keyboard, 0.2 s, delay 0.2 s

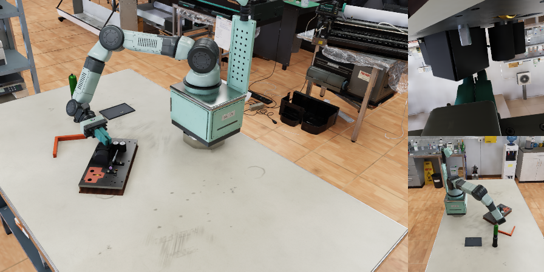R -336 828 1218, 67 20 -72, 73 0 68, 6. Camera 933, 3 54 84, 100 -5 0

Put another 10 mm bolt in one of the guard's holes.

> x6
